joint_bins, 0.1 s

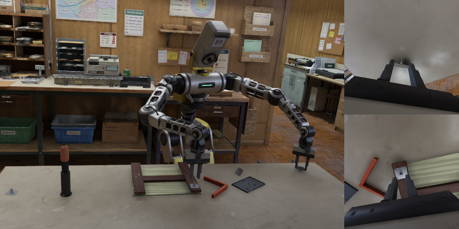R joints 58 48 -63 79 69 -88 46, 500 -321 844, 0 0 -100, -34 -94 0, 22. L joints 81 34 -120 44 -69 61 -52, 560 361 783, 0 0 -100, -86 -52 0, 39. Torso joints 420. Base. Camera 1575 -1142 1515, -81 51 -28, 51 85 6

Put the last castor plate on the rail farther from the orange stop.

127 128 131 128 133 129 129 51 131 129 128 132 127 129 130 67 128 128 128 128
